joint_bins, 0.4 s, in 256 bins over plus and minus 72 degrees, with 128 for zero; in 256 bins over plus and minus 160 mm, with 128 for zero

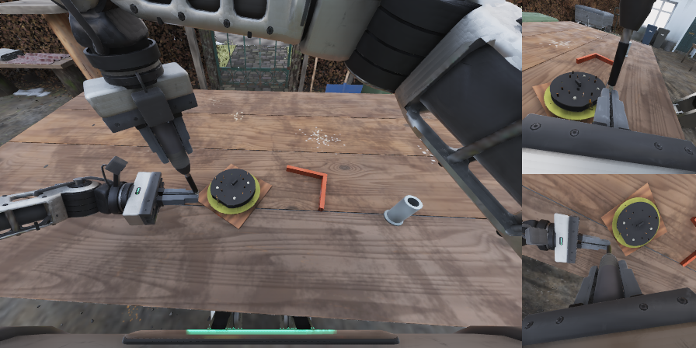R joints 105 -13 -83 75 -76 97 54, 344 150 246, 0 0 -100, 58 -81 0, 31. L joints 47 80 -83 116 -10 39 -118, 341 161 102, 17 -96 -23, -99 -17 0, 2. Torso joints 344. Base. Head 0 50. Camera 117 0 452, 64 0 -77, 0 -100 0

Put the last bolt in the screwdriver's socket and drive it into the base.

128 128 128 128 128 128 128 49 129 128 128 129 127 128 130 7 128 128 128 128 128 128
